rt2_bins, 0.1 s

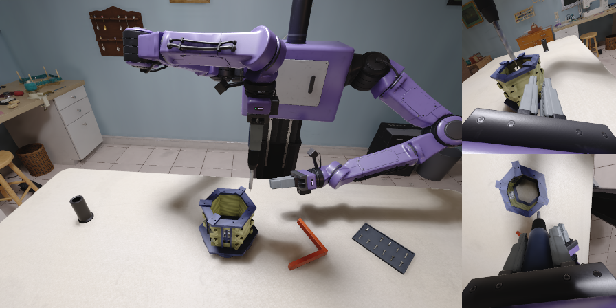R 398 -103 335, -1 0 -100, -100 -7 1, 35. L 327 -31 138, 25 -96 -10, -86 -18 -48, 11. Base. Camera 889 -95 620, -82 -12 -56, -15 99 1

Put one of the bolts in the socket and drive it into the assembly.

0 130 128 126 128 128 128 188 129 135 127 137 105 125 225 128 128 128
